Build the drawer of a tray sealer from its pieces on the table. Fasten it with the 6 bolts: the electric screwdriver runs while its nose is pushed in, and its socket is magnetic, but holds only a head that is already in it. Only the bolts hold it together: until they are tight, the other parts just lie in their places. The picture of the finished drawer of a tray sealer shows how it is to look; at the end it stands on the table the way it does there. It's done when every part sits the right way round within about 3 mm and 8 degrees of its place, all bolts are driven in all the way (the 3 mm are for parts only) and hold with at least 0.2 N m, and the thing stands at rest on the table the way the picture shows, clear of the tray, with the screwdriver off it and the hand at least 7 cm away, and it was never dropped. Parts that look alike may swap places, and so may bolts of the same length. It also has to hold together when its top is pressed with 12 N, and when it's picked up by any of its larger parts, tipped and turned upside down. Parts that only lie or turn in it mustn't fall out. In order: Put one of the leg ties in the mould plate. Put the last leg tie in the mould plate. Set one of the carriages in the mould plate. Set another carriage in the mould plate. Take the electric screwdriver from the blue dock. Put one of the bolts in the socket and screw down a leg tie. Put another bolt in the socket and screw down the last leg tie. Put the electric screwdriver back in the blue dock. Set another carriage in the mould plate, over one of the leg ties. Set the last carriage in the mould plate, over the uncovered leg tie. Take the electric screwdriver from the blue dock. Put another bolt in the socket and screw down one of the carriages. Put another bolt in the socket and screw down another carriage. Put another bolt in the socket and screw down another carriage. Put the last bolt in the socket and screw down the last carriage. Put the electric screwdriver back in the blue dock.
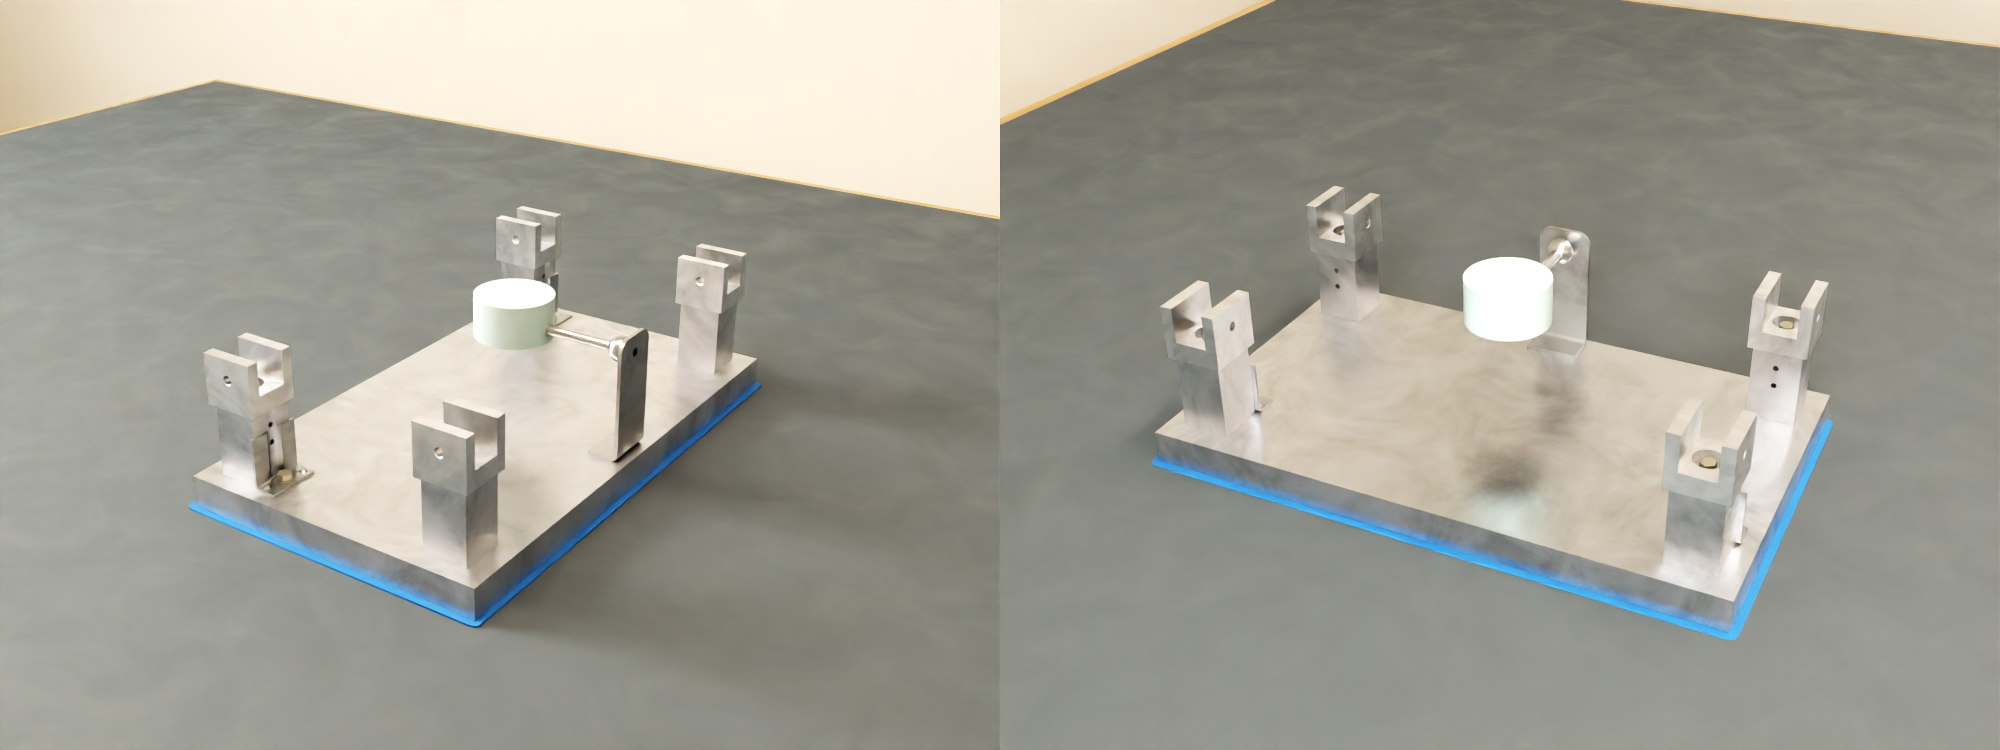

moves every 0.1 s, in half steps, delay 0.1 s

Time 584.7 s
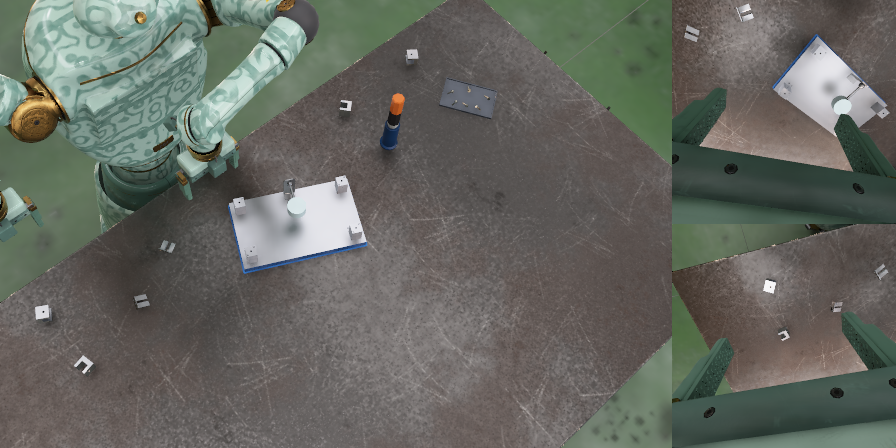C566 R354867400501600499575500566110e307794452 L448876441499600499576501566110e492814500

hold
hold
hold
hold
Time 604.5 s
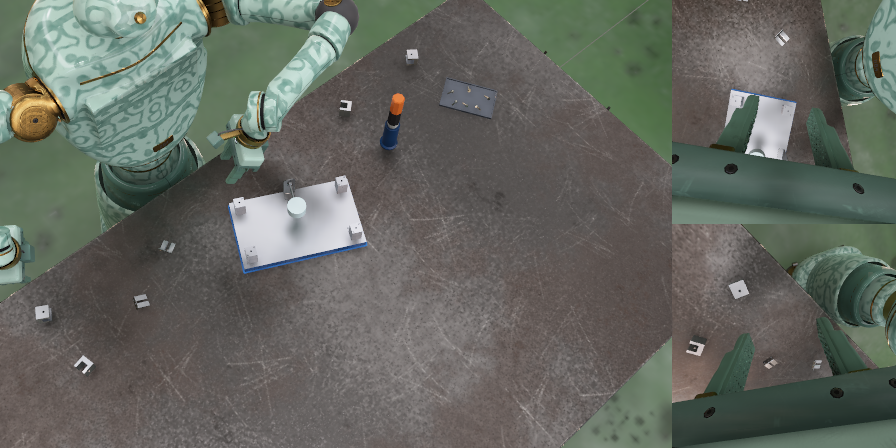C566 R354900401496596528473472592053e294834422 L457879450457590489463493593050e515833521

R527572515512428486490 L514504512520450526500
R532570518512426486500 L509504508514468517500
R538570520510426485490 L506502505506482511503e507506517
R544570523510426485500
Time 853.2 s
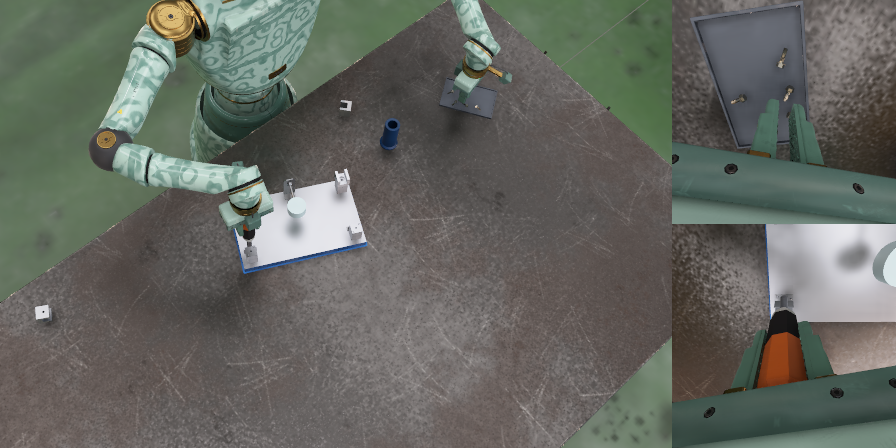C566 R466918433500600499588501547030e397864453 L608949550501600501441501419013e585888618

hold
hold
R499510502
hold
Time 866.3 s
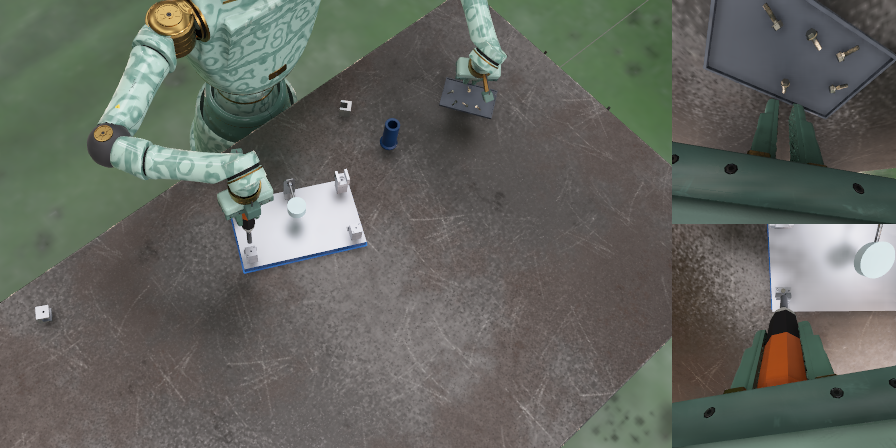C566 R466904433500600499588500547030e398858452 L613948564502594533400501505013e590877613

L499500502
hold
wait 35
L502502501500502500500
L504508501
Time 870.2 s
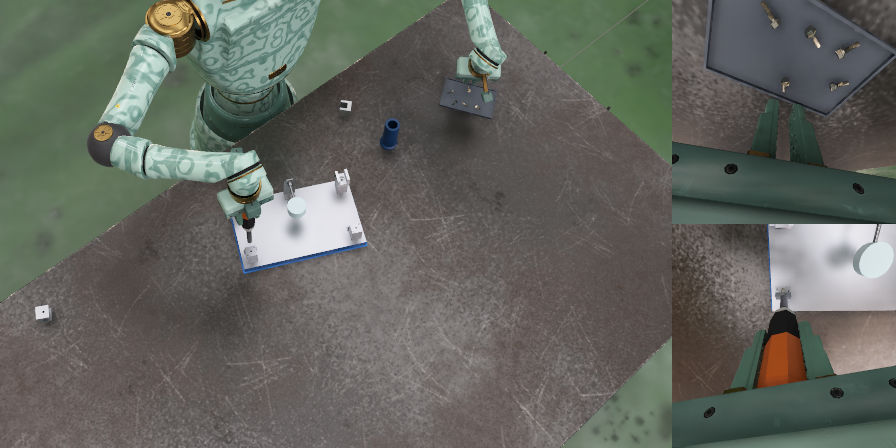C566 R466904433500600499588500547030e398858452 L613948564502594534400501505013e590877612

L503514503500504500500
L500518503500504500500
L500518503500504500500
L502514501
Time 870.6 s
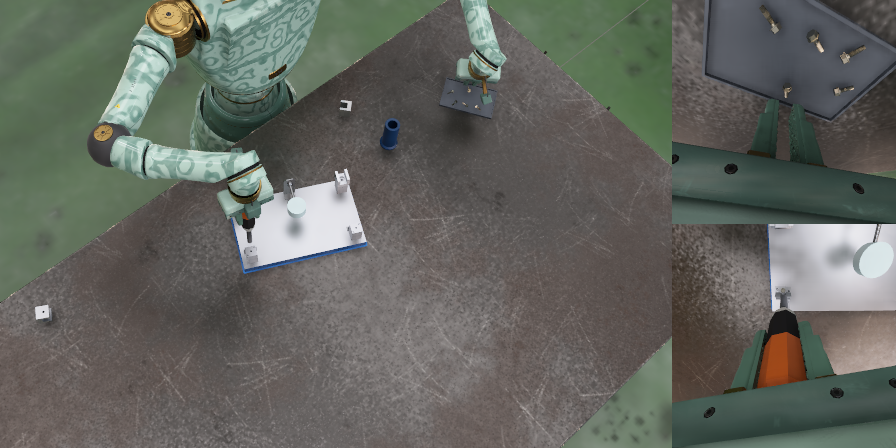C566 R466904433500600499588500547030e398858452 L613951564503594534400500508013e590878612

L500510500
L500506500
L500504500
hold
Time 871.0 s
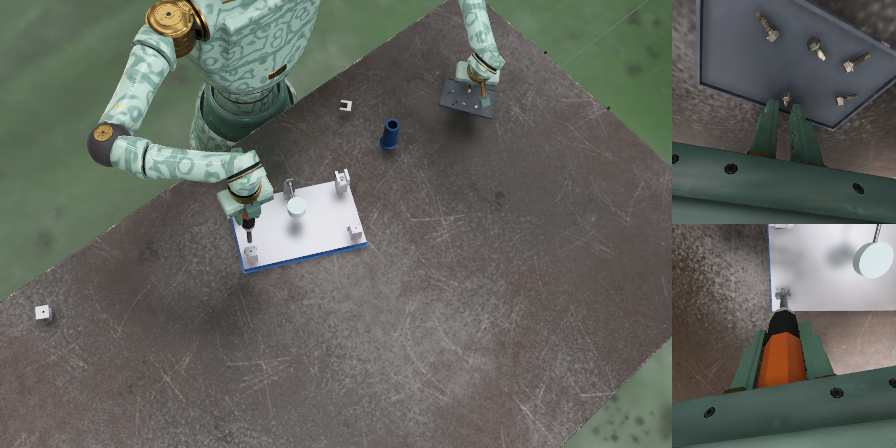C566 R466904433500600499588500547030e398858452 L613954564503594534400500509013e589879611

L499502502
L499500502500500500488
hold
hold
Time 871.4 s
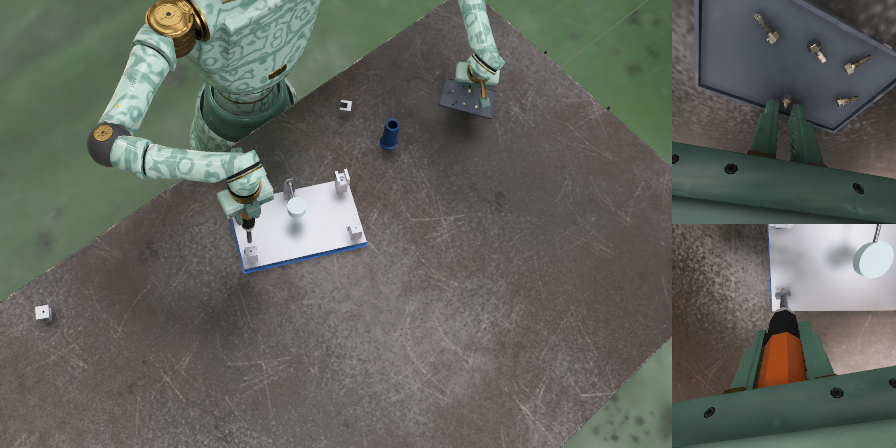C566 R466904433500600499588500547030e398858452 L613954564503594534400500509002e589879611

hold
hold
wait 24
R500496503 L500498500
R504492508 L497490500
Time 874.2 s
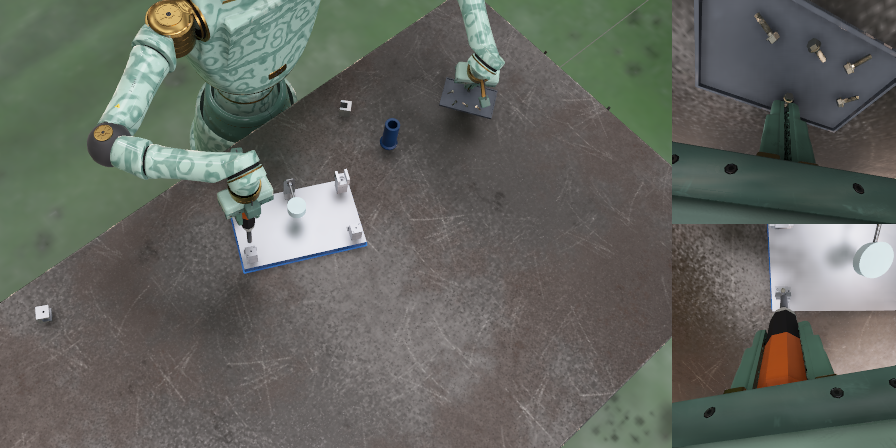C566 R466904433500600499588500547030e398858452 L613954564503594534400500509003e589879611

R510488516 L491482498
R516482527 L478476495495502503500
R523476541 L464474490489504507500
R531472553 L440478484482504511500
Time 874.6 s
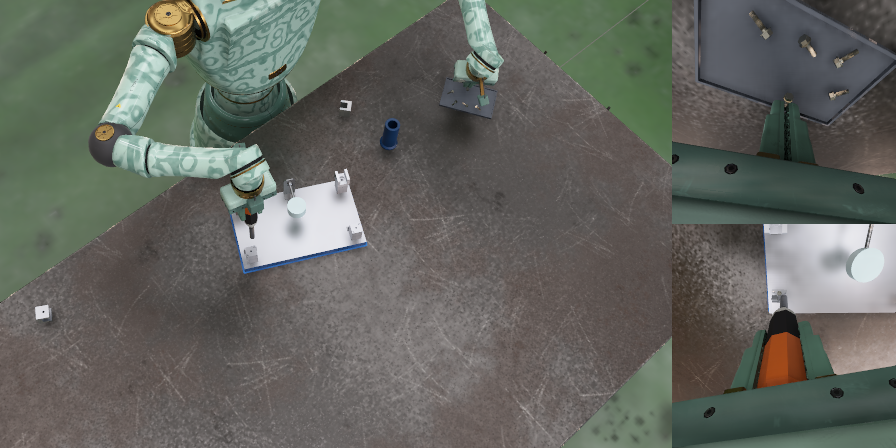C566 R468902436500600499588500547030e399857452 L611951563503595532400500510003e589878612

R538470561e531490492 L420482477477506515500
R538470564 L401484471472508518500
R538472564 L392486466470510519500
R538472561 L389486464468510520500
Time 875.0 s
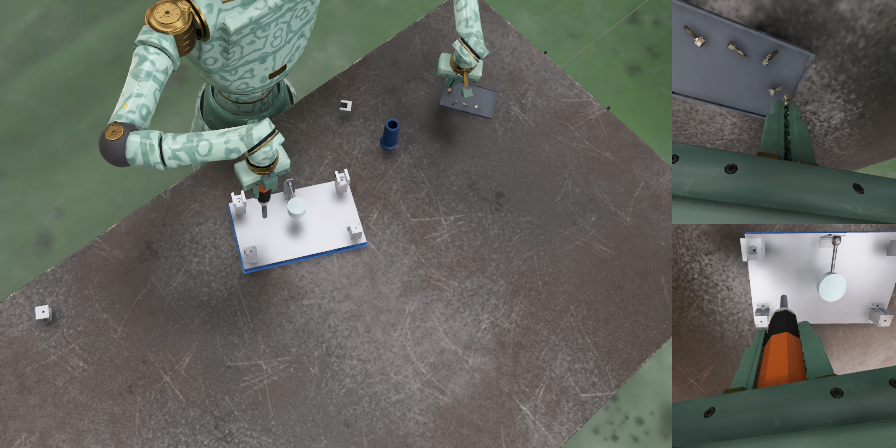C566 R477896450500600499588500547030e408852450 L592947557494599514402492516003e588878621

R540474558 L392484461466508518500
R543476558 L394482457466508518500
R544478559 L398480453464510517500
R540480561 L402480448463510516500
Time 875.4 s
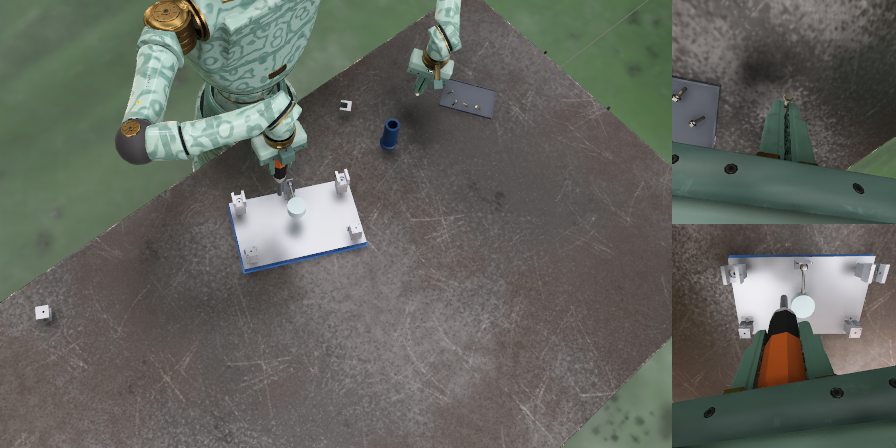C566 R484891461500600499588500547030e415848449 L572944549483598495404485525003e586881625

R538480564 L405480442463510516500
R539482565 L404482440461510514500
R541484566498500499500e562482508 L404482437460508513500
R541488566 L405478435460508513500
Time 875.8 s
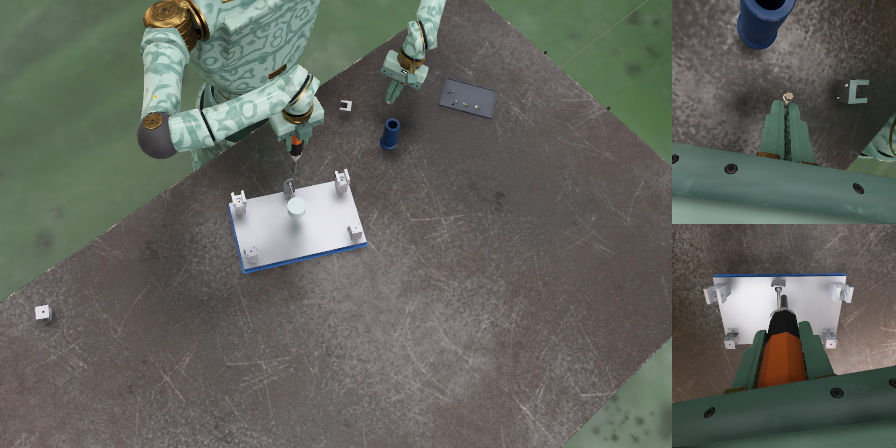C566 R493888474500600499588500547030e427843450 L552940537472592471408484536003e584887624

R539490565 L408474432461508512500
R539490562 L409476428460508510500
R540490561 L412478425460506510500
R537492555 L413478423458506509500
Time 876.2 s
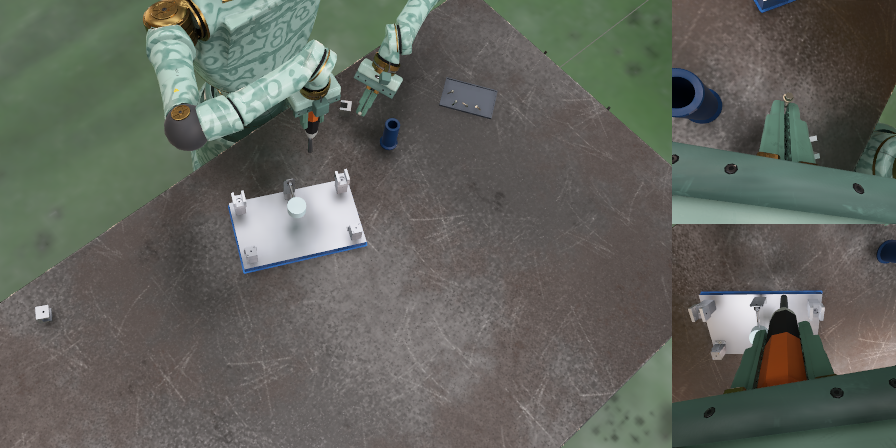C566 R502886488500600498588501547030e441838453 L532935522463578449412488545003e580897619

R529494546 L417478424459504508500
R518498531 L428478431464504506500
R510498519e519506506 L443480441469502505500
L461486456479502503500
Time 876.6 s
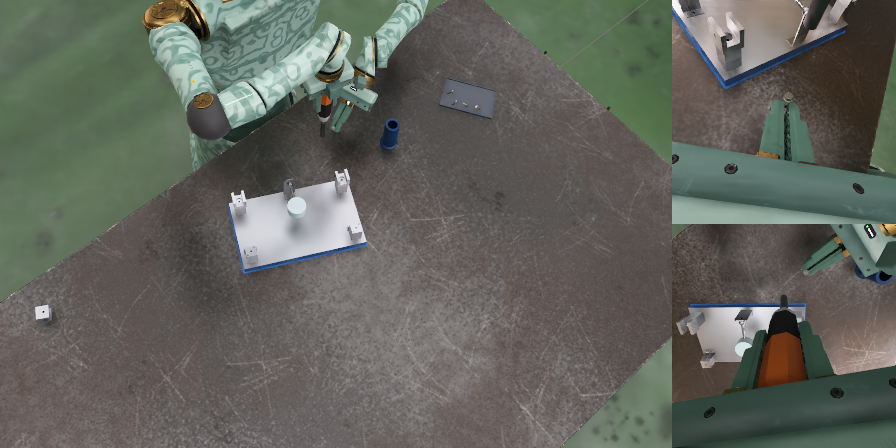C566 R509885498501600498588500547030e452836457 L514929505456557430414497552003e569913607

R500498503 L476490472487500502500
L490494487
L497498497497500500500
hold
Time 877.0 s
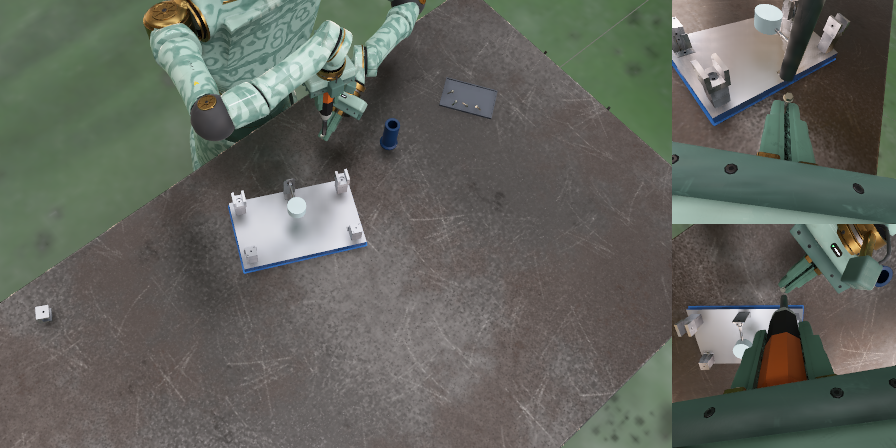C566 R509885499501600498588500547030e452837457 L509928499455550426414500552003e566915605

hold
hold
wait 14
R499500502
R496504505
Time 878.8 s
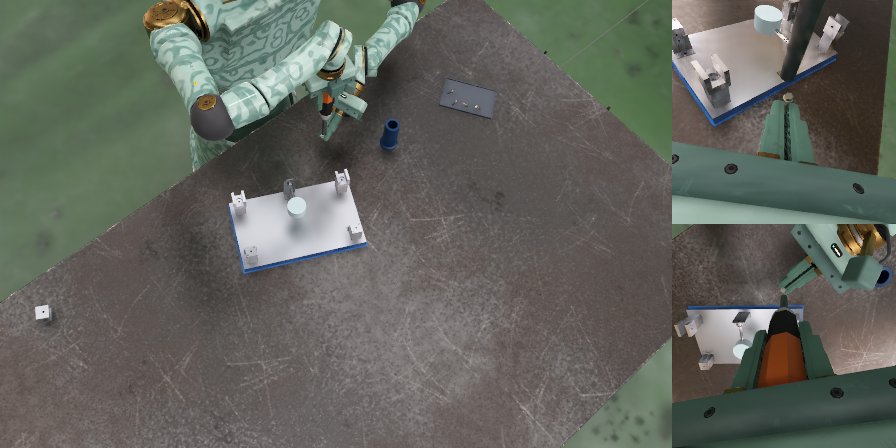C566 R509885499501600498588500547030e452837457 L509928499455550426415500552003e566915605

R496510507
R497516510
R498514509
R498508506
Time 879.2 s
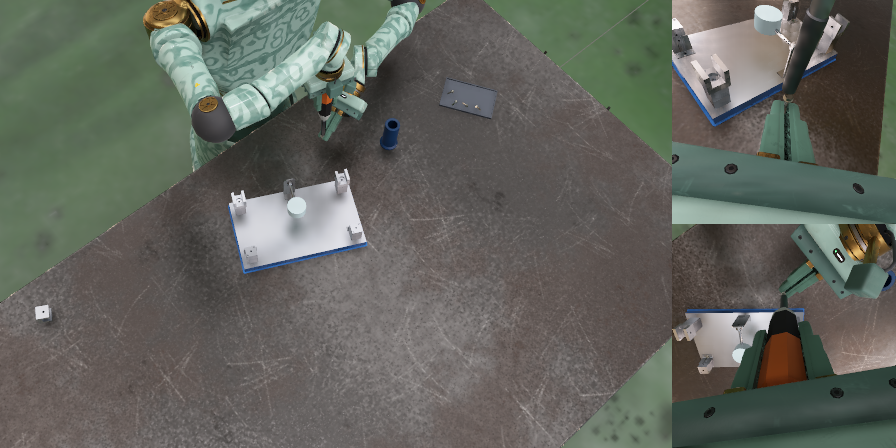C566 R509889500501600498588500547030e453838457 L509928499455550426415500552003e566915605

R497502503
hold
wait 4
R497498500
R497500500
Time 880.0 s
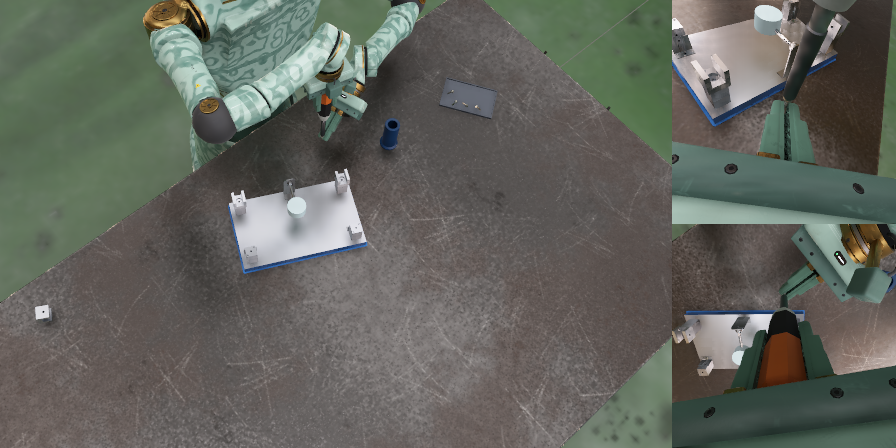C566 R508890501501600498588500547030e453839457 L509928499455550426415500552003e566915605

R497502500
R499504502
R499506502
R499510502
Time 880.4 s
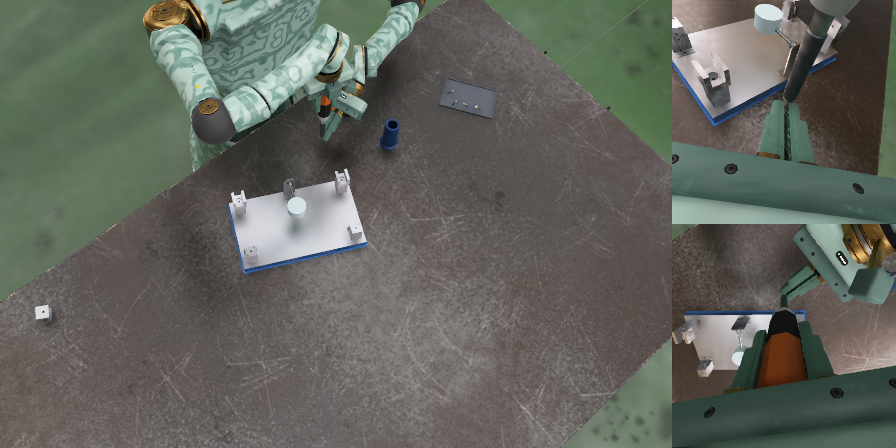C566 R508890501501600498588500547030e453839457 L509928500455550426415500552003e566915605

R499512502
R499514502
R499512502
R499510502
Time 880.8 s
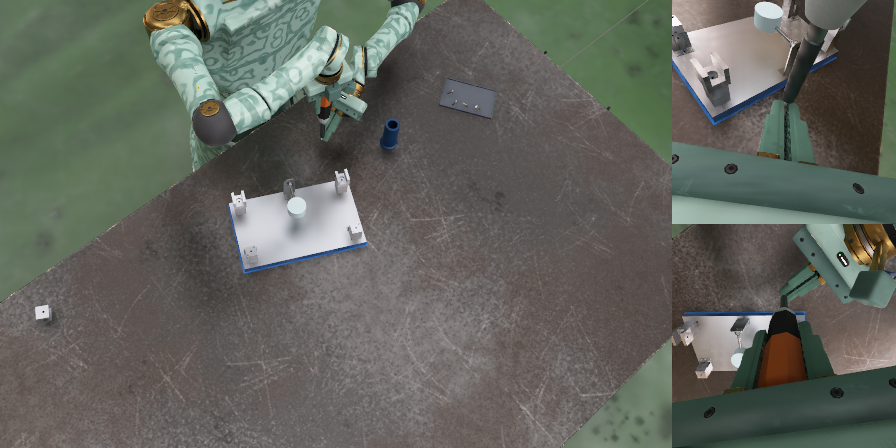C566 R508892501501600498588500547030e453840456 L509928500455551426415500552003e566915605

hold
hold
hold
hold
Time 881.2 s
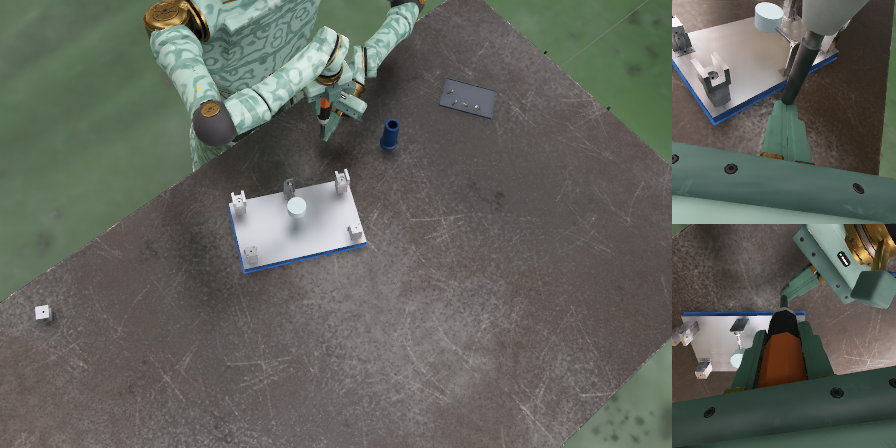C566 R508893501501600498588500547030e453841456 L509928500455550426415500552000e566915605

R499500502
R500494500
R499494502
R499498502
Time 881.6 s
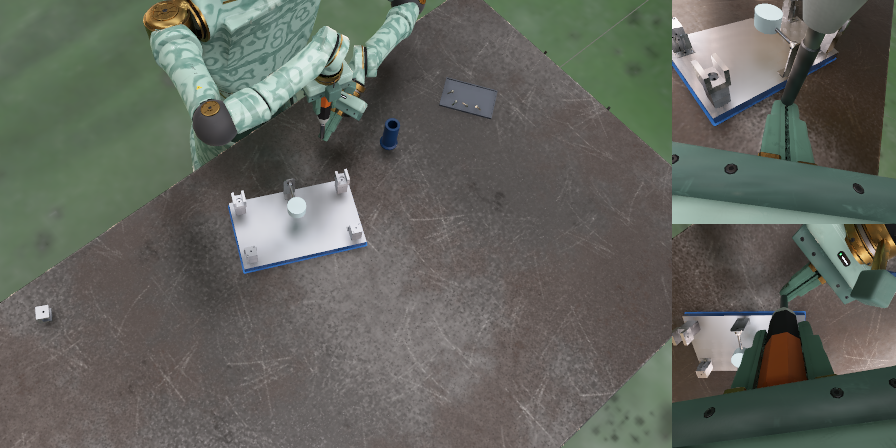C566 R508892500501600498588500547030e453840456 L509928499455550426415501552002e567915605

hold
hold
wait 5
L500498500500500500515
L500498500500500500510
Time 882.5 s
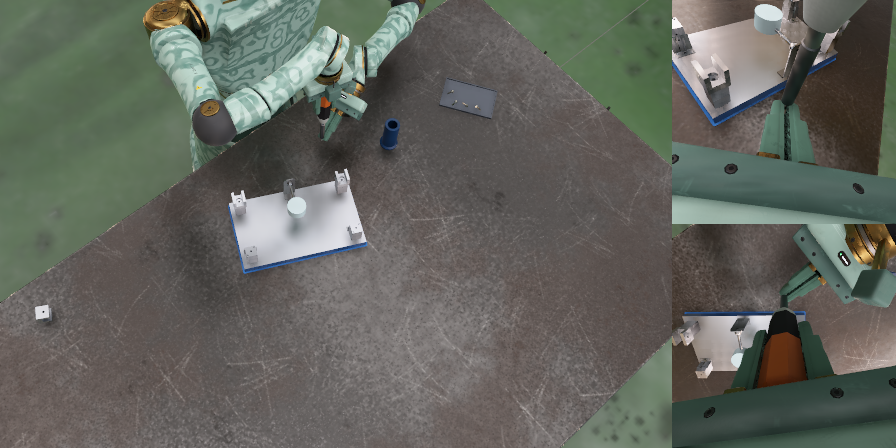C566 R508892500501600498588500547030e453840456 L509928499455550426415500552005e566915605

hold
L499500502
hold
hold
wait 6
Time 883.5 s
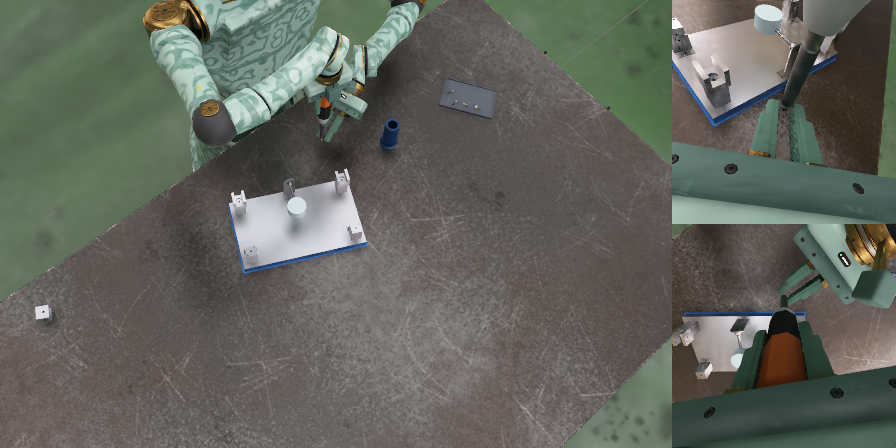C566 R508892500501600498588500547030e453841456 L509928499455550426415500552013e567915605

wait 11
R500490500
R500484497 L502498501
R503480490 L507496511
R508480475 L514494520
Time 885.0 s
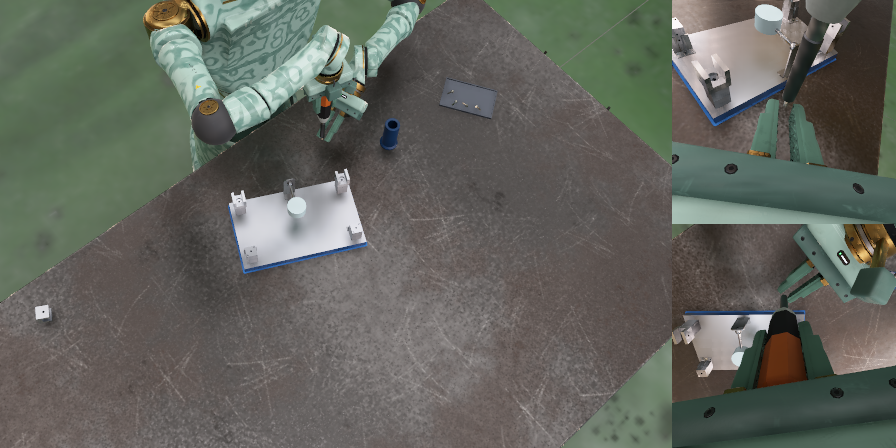C566 R508891500501600498588500547030e453840456 L510928500455550426415500552013e567915605

R516486456 L527490530503500497500
R523494439e491518492 L543488539507500495500
R531502424 L559490548511500493500
R536510415 L574490555516500490500
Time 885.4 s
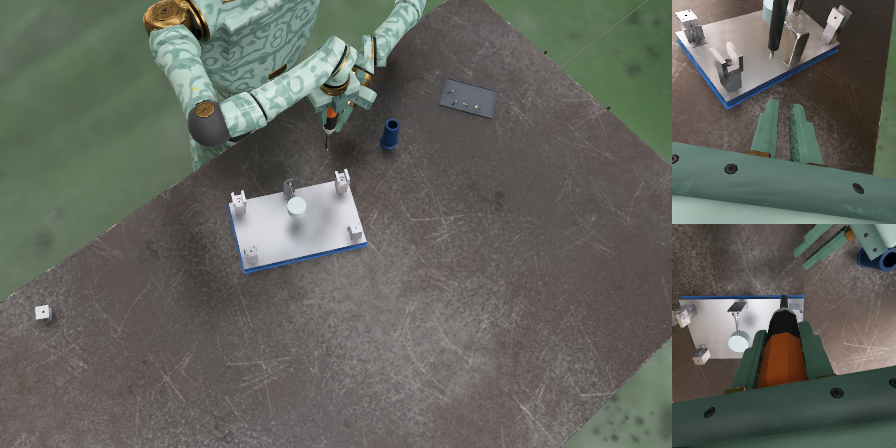C566 R513889489501600499588500547030e451840456 L517926507457553427415501552013e571911611

R535516409 L583492557522500487500
R532518407 L588494557523500485500
R534518408e511534499 L590494561524500487500
R535518412 L590492564524500487500
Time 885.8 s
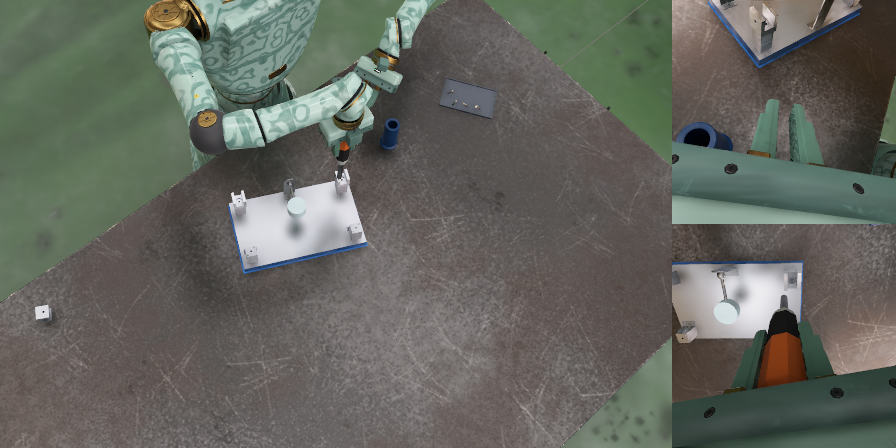C566 R520893469500600499588500547030e451846455 L535924519462567436414501552013e580896622

R535524422 L594494562526502485500
R532528435 L599494560524502484500
R523530454 L599492563523500485500
R515526470 L600490564524500487500
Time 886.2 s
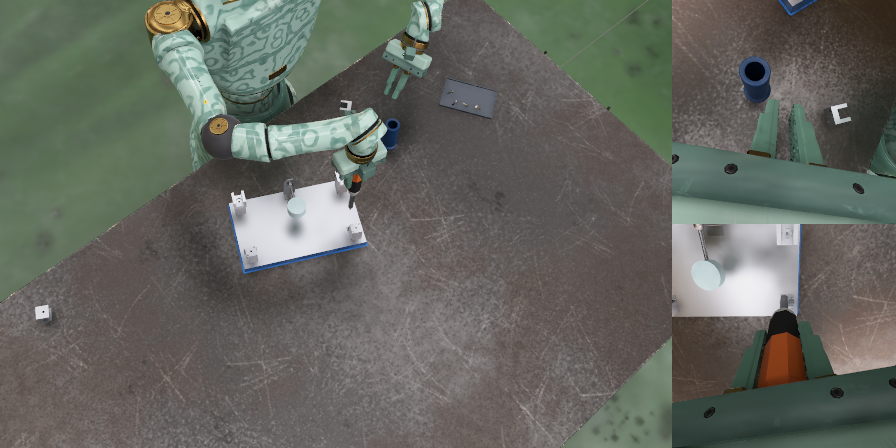C566 R527899454500600499588500547030e456853456 L556923532470581449415501552013e584881632

R509520487 L602488563526500485500
R504516495 L601488560526500485500
L591490556523500485500
L575494551520500488500
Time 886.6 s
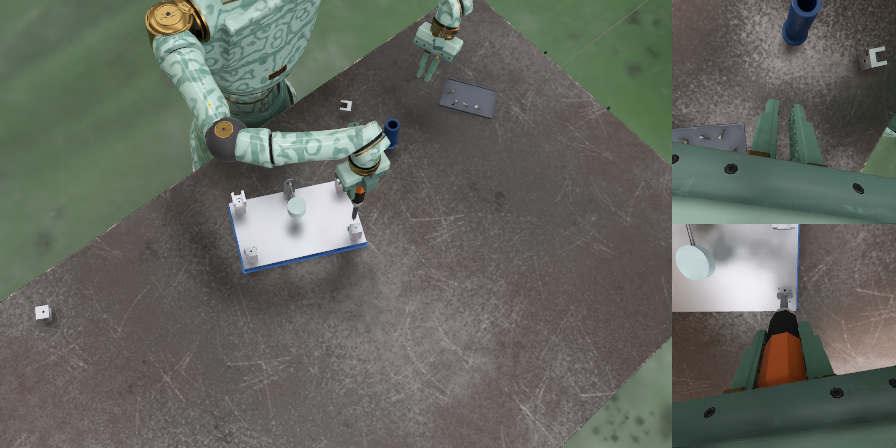C566 R529903451501600498588500547030e458857457 L577921546479591464415501552013e584871638

L551496538515500492500
L533496526510500495500
L515498513505500497500
hold
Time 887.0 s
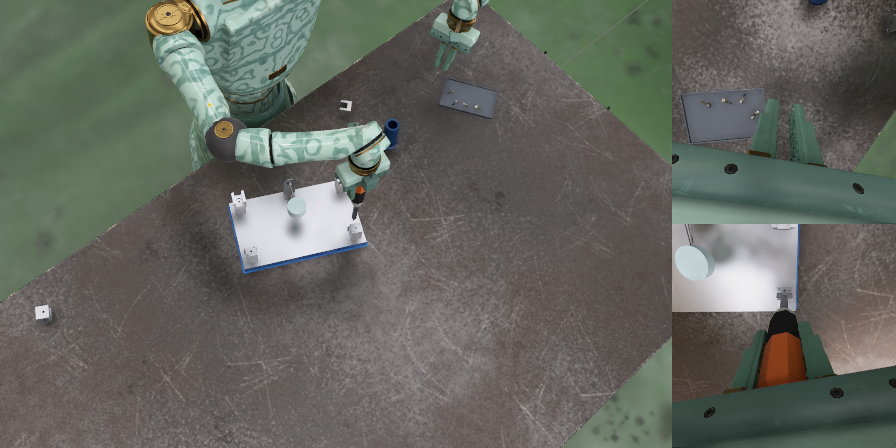C566 R529903451501600498588500547030e458857457 L587920553484595473415500553013e584867640

L500500500
hold
hold
L499498502
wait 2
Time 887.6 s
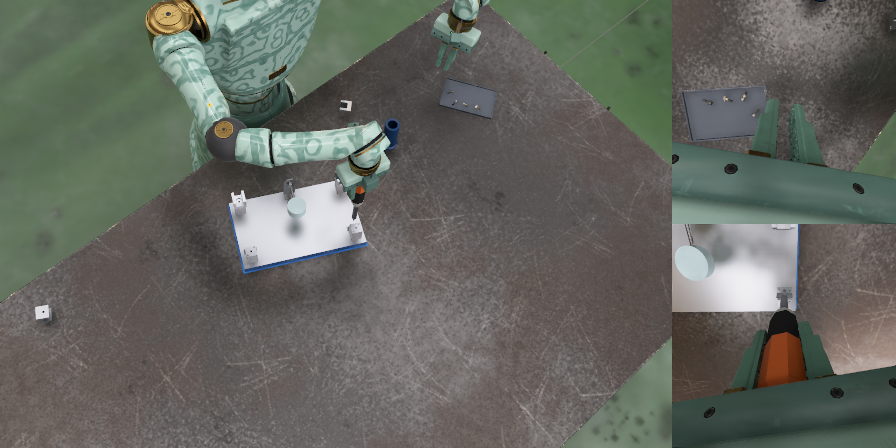C566 R529903451501600498588500547030e458857457 L587920553484595473415500553013e584867640

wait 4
R499498502
R499502502
R498506499
R500514497
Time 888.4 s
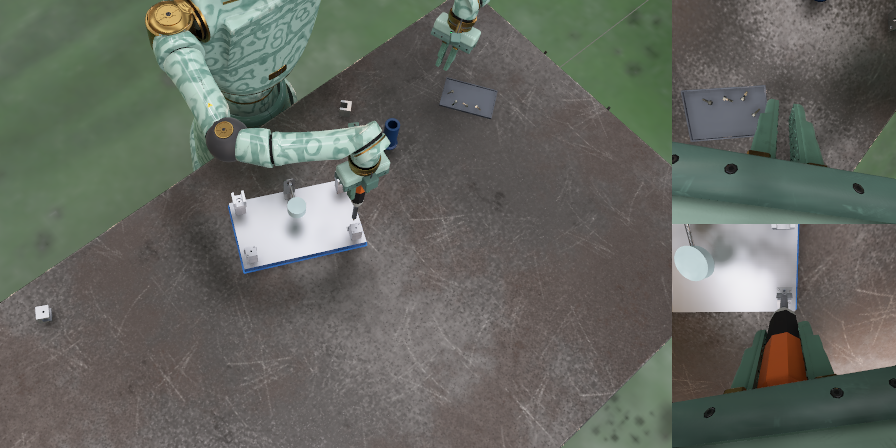C566 R529904451501600498588500547030e458857457 L587920553484595473415500553013e584867640

R500524497
R498530499
R497528500
R499522502
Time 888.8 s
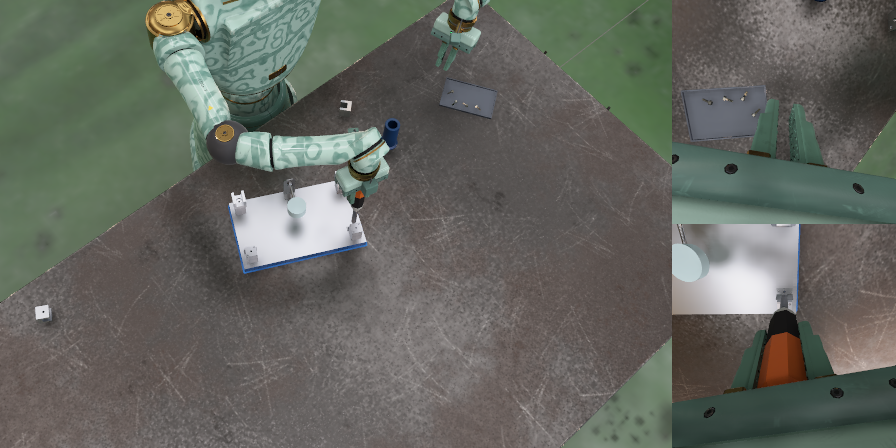C566 R529909450501600498588500547030e458860457 L587920553484595473415500553013e584867640

R499514502
R500506503
R499502502
hold
